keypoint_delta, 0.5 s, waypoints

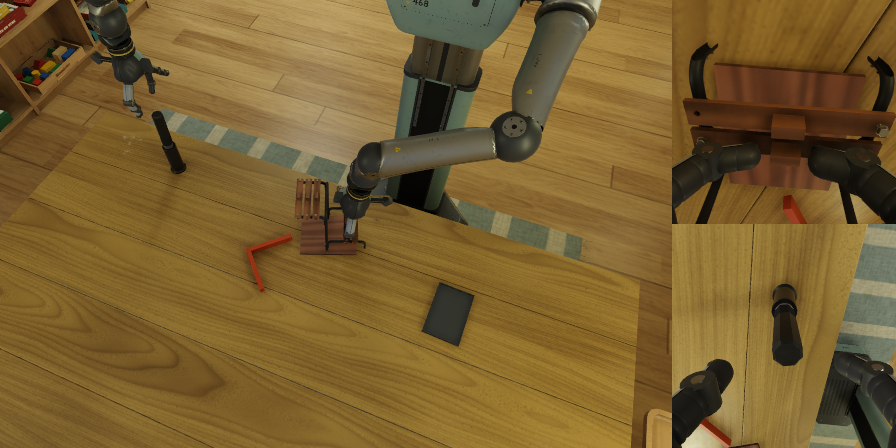R -500 864 931, 0 100 -1, 17 1 98, 69, tips 0 -44 145, 23 103 129, 0 42 146, -23 101 131. L 30 1075 684, -17 98 3, -2 2 -100, 28, tips 0 24 129, 23 -103 129, 0 -22 130, -23 -103 129. Base. Camera 1143, 0 85 53, 100 0 0

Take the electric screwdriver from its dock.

R500500500499500496501500505t500500500i500499501m500500500r500502498 L506455499t500501500i500500500m500500500r500500500 B500500500
